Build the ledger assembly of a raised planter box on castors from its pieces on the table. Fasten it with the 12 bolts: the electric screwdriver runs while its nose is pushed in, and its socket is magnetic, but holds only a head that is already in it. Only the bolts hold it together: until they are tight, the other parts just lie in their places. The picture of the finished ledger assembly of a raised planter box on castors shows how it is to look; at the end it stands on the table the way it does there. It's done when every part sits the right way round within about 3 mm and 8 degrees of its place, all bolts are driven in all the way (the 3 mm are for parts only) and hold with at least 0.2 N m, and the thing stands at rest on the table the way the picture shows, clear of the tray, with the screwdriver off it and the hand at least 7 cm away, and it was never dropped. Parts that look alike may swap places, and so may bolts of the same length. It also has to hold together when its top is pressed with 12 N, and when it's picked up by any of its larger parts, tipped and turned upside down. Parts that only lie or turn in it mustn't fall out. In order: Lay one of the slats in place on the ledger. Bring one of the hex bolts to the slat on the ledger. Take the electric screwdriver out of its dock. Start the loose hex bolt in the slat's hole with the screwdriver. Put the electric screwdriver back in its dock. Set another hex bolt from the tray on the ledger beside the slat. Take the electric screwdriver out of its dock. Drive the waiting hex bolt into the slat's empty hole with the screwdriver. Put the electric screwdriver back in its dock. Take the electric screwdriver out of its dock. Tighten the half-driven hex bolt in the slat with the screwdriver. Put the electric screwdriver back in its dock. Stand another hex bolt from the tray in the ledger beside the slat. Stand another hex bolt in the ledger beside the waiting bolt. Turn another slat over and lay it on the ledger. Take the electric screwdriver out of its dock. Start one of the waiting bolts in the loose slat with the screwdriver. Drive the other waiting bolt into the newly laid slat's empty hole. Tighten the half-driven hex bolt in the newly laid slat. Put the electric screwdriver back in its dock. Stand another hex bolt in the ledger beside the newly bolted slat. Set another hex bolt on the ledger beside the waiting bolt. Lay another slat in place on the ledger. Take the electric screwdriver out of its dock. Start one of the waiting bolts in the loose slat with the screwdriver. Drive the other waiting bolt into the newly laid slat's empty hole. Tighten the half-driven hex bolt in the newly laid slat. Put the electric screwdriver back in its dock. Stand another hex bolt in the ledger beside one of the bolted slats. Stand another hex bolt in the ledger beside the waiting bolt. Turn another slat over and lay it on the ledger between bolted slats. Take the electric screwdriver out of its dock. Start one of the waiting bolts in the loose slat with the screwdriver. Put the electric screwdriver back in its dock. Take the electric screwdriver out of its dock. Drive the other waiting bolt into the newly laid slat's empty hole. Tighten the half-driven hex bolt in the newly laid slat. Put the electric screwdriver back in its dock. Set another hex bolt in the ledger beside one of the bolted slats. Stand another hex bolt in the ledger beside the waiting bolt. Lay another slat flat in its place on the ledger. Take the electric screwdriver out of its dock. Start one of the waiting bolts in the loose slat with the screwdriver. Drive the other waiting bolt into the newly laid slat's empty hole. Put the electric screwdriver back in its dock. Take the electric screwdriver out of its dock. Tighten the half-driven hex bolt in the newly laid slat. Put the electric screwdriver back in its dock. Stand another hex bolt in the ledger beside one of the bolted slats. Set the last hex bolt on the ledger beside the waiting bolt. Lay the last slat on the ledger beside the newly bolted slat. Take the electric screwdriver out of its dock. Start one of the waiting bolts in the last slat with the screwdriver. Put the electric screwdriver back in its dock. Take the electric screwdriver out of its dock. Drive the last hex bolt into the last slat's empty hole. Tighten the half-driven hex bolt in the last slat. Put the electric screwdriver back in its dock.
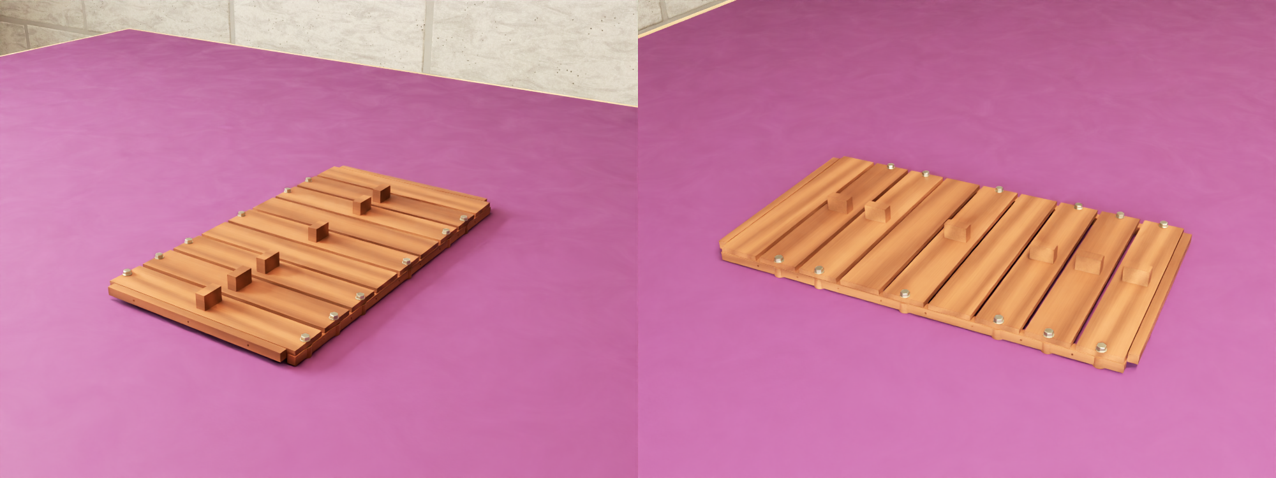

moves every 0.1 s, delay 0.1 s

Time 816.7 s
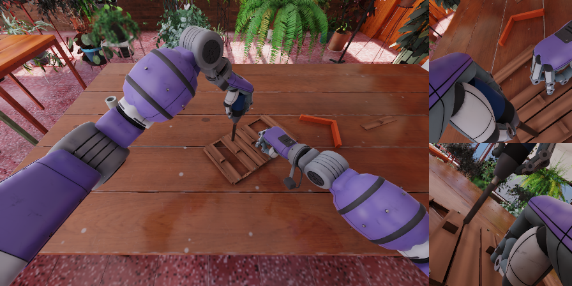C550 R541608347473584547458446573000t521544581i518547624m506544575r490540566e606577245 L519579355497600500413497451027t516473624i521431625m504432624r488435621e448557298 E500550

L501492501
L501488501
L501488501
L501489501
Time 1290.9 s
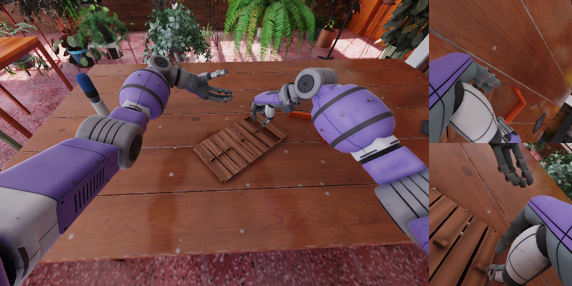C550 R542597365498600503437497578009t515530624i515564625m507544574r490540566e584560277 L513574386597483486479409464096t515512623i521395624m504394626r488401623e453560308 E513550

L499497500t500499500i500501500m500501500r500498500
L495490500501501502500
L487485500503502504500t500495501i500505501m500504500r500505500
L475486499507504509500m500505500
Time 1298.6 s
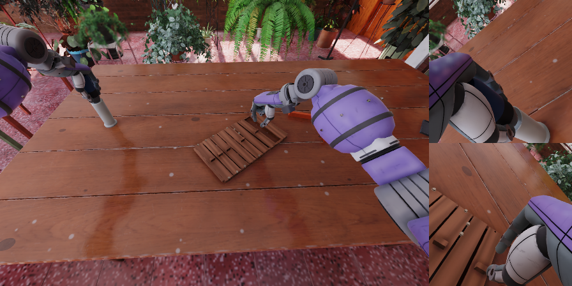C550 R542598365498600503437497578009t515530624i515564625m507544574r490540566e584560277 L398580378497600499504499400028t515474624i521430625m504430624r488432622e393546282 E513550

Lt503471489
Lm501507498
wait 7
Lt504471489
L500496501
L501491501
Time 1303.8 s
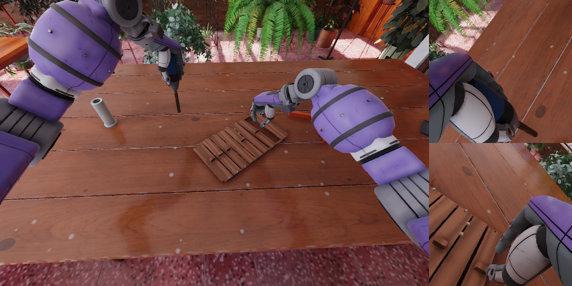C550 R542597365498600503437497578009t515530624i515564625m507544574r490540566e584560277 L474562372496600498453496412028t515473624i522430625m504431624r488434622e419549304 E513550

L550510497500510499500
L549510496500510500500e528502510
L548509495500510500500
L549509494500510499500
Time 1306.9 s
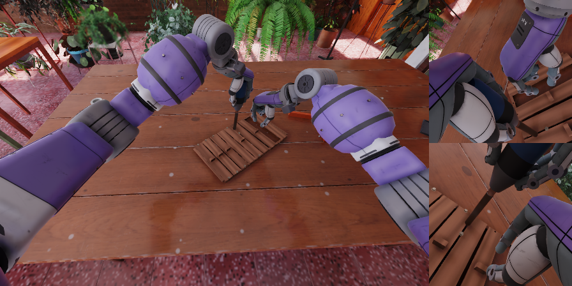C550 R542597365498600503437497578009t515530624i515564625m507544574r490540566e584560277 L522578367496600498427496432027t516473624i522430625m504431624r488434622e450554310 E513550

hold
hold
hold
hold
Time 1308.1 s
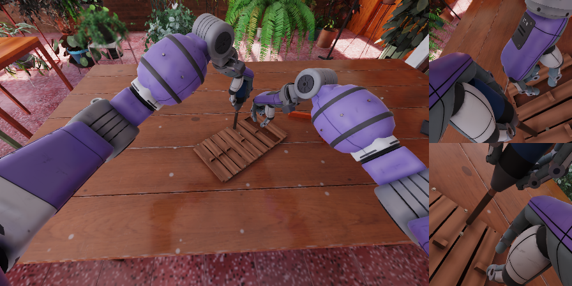C550 R542597365498600503437497578009t515530624i515564625m507544574r490540566e584560277 L522577368496600498427496432028t516473624i522430625m504431624r488434622e450554310 E513550

L500505500
L500505500
L500505500500500501500
hold
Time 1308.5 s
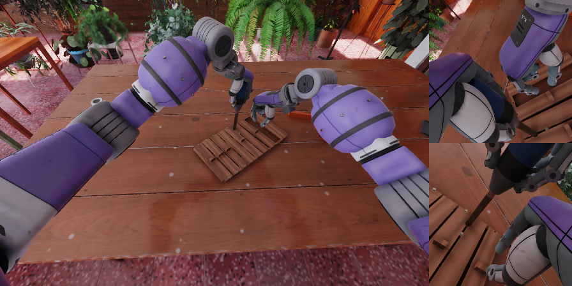C550 R542597365498600503437497578009t515530624i515564625m507544574r490540566e584560277 L522579368497600498427496432027t516473624i522430625m504431624r488434622e450555310 E513550

L499504500
L499504499
hold
L500504499
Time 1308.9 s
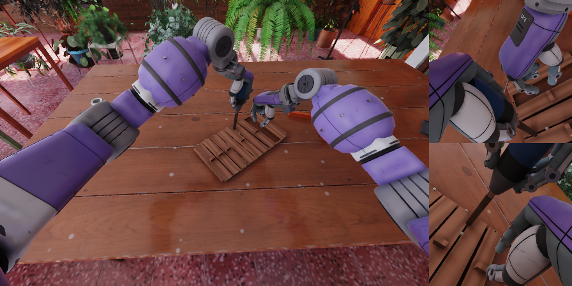C550 R542597365498600503437497578009t515530624i515564625m507544574r490540566e584560277 L522579368496600498427496432027t517473624i521430625m504431624r488434622e450555310 E513550

L500502499
L500498500
L500496500
L500495500
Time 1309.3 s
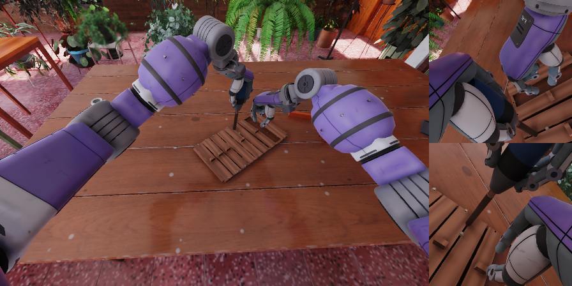C550 R542597365498600503437497578009t515530624i515564625m507544574r490540566e584560277 L522578368496600498427496432027t517473624i522430625m504431624r488434622e451555310 E513550

L500491500
L500489501
L500489503
L500488503
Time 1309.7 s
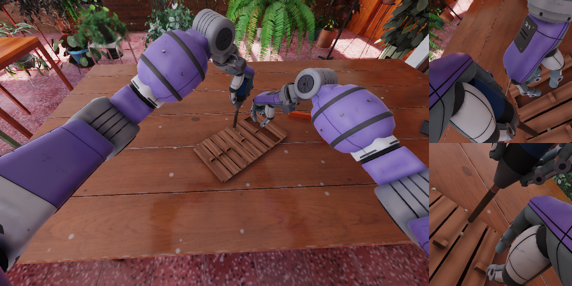C550 R542597365498600503437497578009t515530624i515564625m507544574r490540566e584560277 L522575368496600498427496432027t517473624i522430625m504431624r488434622e451553311 E513550

L501491502
L501495501m501509497
hold
hold
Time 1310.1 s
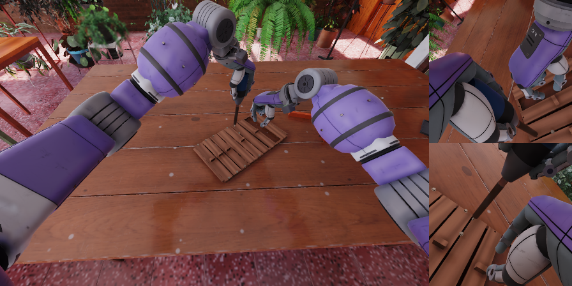C550 R542597365498600503437497578009t515530624i515564625m507544574r490540566e584560277 L522573369496600498427495432027t517473624i522430625m504431624r488434622e452551312 E513550

Li498518495
hold
hold
hold
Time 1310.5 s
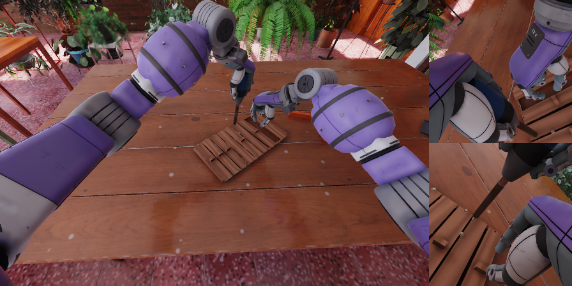C550 R542597365498600503437497578009t515530624i515564625m507544574r490540566e584560277 L522572369496600498427495432028t517473624i520430625m504431624r488434622e452551312 E513550

R500498499
R501491498 Lt501472490
R504483494 L501498499
R512482481500501500500 L506495496
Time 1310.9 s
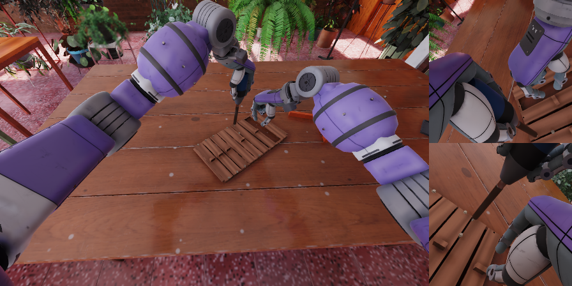C550 R542595364498600503437497578009t515530624i515564625m507544574r490540566e585559277 L522573369496600498427495432028t516473624i520430625m504431624r488434622e452551312 E513550

R520485468499503500500 L513492491
R525489460499503500500 L525493483
R525491458499503500500 L534496477500501500500
R527491456499503499500 L540499476
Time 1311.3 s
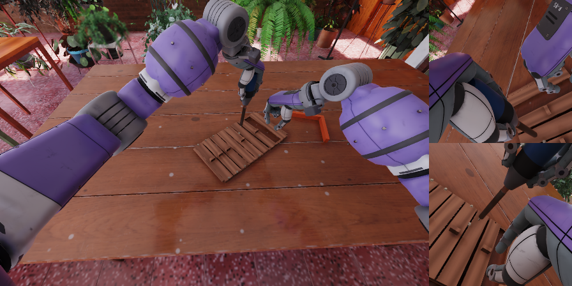C550 R551589351499600503440497580009t515530624i515564625m507544574r490540566e595560268 L530571364496600498427495432028t516473624i520430625m504431624r488434622e455551312 E513550

R528491456499503499500 L541500477
R526491457498502500500 L539501477
R524490458498502500500 L537501478501500499500
R524490459498503500500 L530501482
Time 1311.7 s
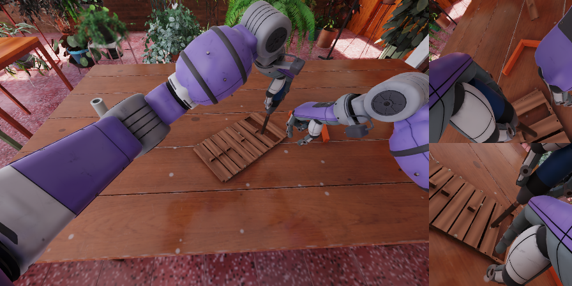C550 R562585332500600502443498582009t515530624i515564625m507544574r490540566e609560252 L547571354496600498426496433028t516473624i520430625m504431624r488434622e467551311 E513550

R523491461 L522501487
R518493469499502500500 L512500493
R513495478
R507498489499501500500
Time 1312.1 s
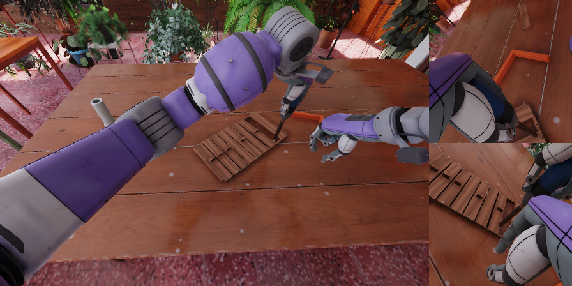C550 R571581318500600501446499584009t515530624i515564625m507544574r490540566e618554236 L555572350497600499426496432028t516473624i520430625m504431624r488434622e474551309 E513550

hold
hold
R500500500
hold
Li500517495
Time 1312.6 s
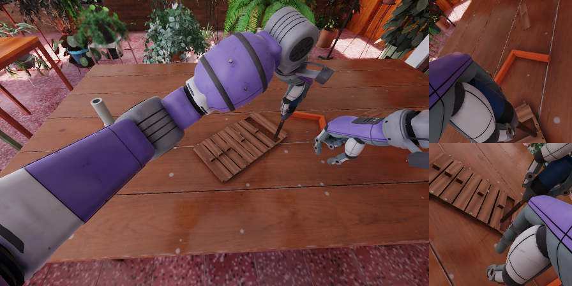C550 R572581316500600501447500585009t515530624i515564625m507544574r490540566e620552233 L555572349497600499426497432028t516473624i520430625m504431624r488434622e474551309 E513550

L500501499
L500503498
L500504497
L500503497m500509496
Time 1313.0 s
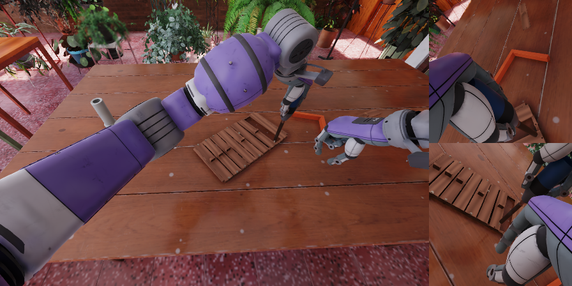C550 R572581316500600500447500585009t515530624i515564625m507544574r490540566e620552233 L555573349497600498426497432028t516473624i521430625m504431624r488434622e474552309 E513550

L500503497
L500504498
L500505498e497500501
Re502496500 L500504499
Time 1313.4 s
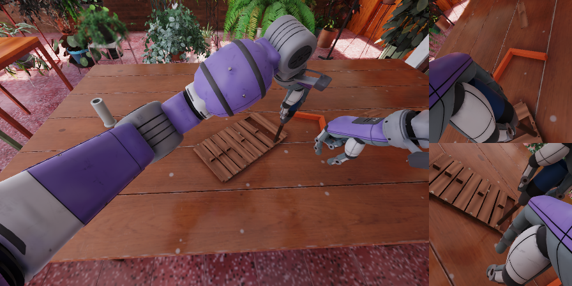C550 R572581316500600500447500585009t515530624i515564625m507544574r490540566e620552233 L555574348497600499426497432027t516473624i521430625m504431624r488434622e473553309 E513550

L500503499
L500504499
L500499500
hold
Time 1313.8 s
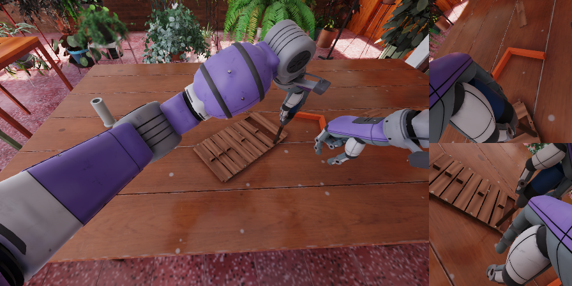C550 R572581316500600500447500585009t515530624i515564625m507544574r490540566e620551233 L555576348497600499426497433027t516473624i521430625m504431624r488434622e473553309 E513550

hold
hold
hold
hold
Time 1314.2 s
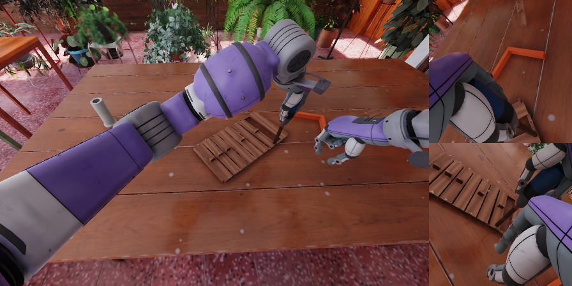C550 R572581316500600500447500585009t515530624i515564625m507544574r490540566e620551233 L555576348497600498426497433027t516473624i521430625m504431624r488434622e473553309 E513550

hold
hold
L499498500
L499497500
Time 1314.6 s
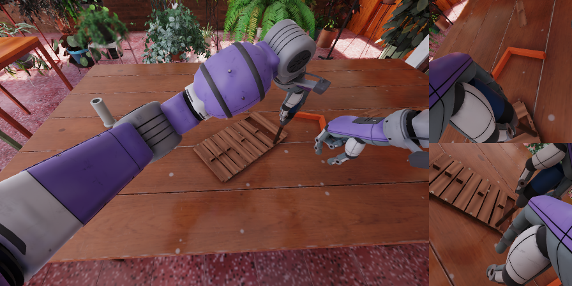C550 R572581316500600500447500585009t515530624i515564625m507544574r490540566e620551233 L555576348497600498426497433027t516473624i521430625m504431624r488434622e473553309 E513550

hold
hold
hold
hold
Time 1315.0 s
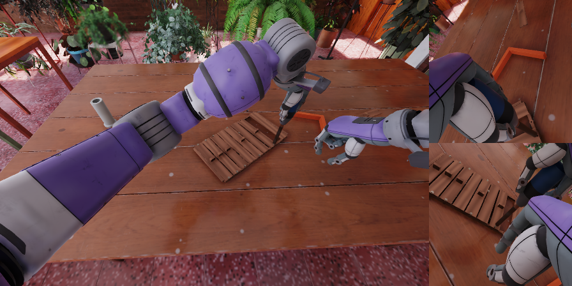C550 R572581316500600500447500585009t515530624i515564625m507544574r490540566e620551233 L555575348497600499426497433027t516473624i521430625m504431624r488434622e473553309 E513550

L500500500
L500501499
L500502499
Lt502472489
L500499500
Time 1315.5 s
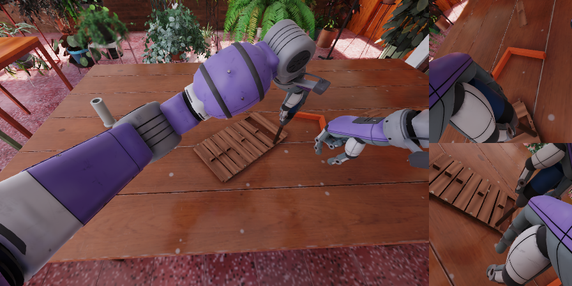C550 R572581316500600501447500585009t515530624i515564625m507544574r490540566e620551233 L555576348497600499426497433027t516473624i521430625m504431624r488434622e472553309 E513550

hold
Lm501509497
hold
hold
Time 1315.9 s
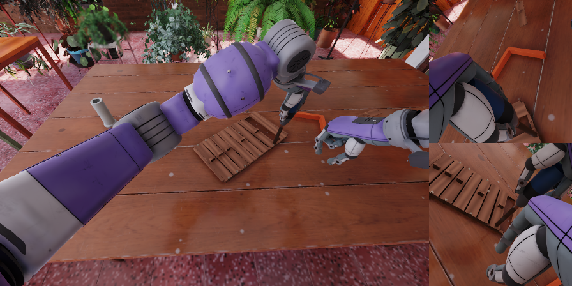C550 R572581316500600500447500585009t515530624i515564625m507544574r490540566e620551233 L555576348497600499426497432027t516473624i521430625m504431624r488434622e473553309 E513550

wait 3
L500498500
L500497500
hold
L501499500
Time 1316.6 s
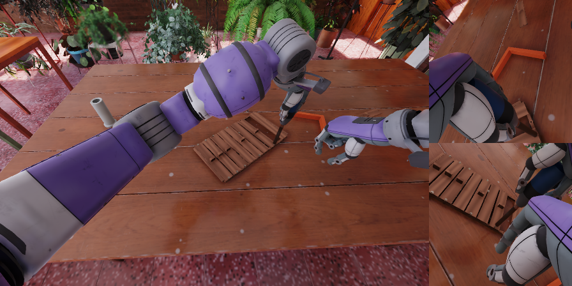C550 R572581316500600500447500585009t515530624i515564625m507544574r490540566e620551233 L555575348497600499426497432027t516473624i521430625m504431624r488434622e473553309 E513550

hold
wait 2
L499500500
L500501500
L500502500
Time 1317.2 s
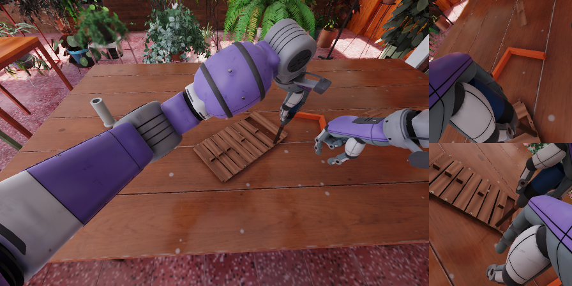C550 R572581316500600500447500585009t515530624i515564625m507544574r490540566e620551233 L555575348497600499426497433027t516473624i521430625m504431624r488434622e473553309 E513550

L500502500
hold
L500501500
L500499500
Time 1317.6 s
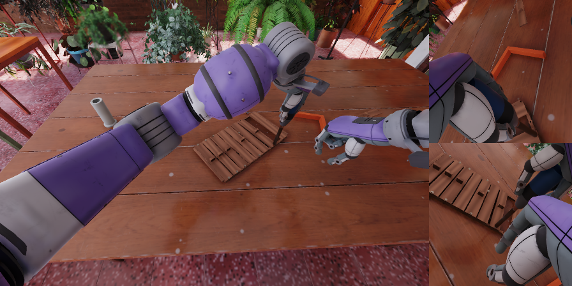C550 R572581316500600500447500585009t515530624i515564625m507544574r490540566e620551233 L555576348497600499426497433027t516473624i521430625m504431624r488434622e473554309 E513550

hold
hold
hold
hold
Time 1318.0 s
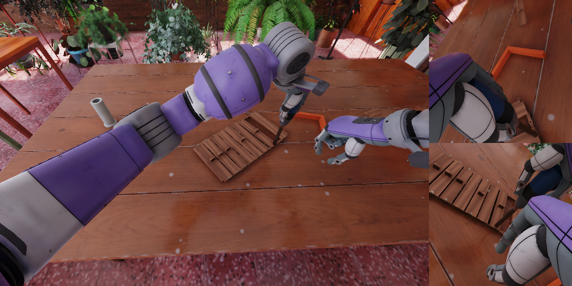C550 R572581316500600500447500585009t515530624i515564625m507544574r490540566e620551233 L555576348497600498426497432027t516473624i521430625m504431624r488434622e473554309 E513550

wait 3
L499499500
hold
L498499499
hold
